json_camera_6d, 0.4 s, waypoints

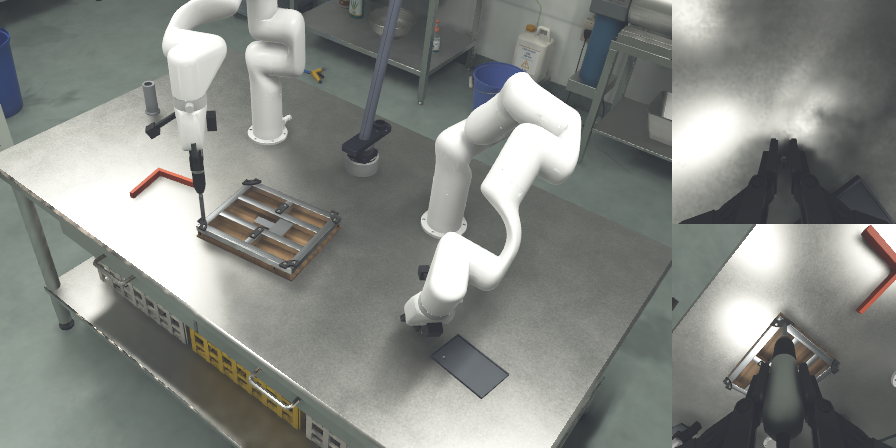R -338 -162 1659, -4 76 65, -16 -65 74, 31. L 199 226 1576, -7 40 91, 100 -3 9, 12. Camera 1989, 3 -75 -66
{"right": {"position": [-0.338, -0.162, 1.659], "rotation": [-0.987, 0.074, -0.145, -0.157, -0.649, 0.744], "gripper": 0.031}, "left": {"position": [0.199, 0.226, 1.576], "rotation": [-0.066, -0.915, 0.397, 0.995, -0.032, 0.093], "gripper": 0.012}}

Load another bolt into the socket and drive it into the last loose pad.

{"right": {"position": [-0.338, -0.163, 1.659], "rotation": [-0.987, 0.073, -0.144, -0.157, -0.649, 0.744], "gripper": 0.000}, "left": {"position": [0.200, 0.226, 1.576], "rotation": [-0.067, -0.914, 0.399, 0.995, -0.032, 0.094], "gripper": 0.013}}
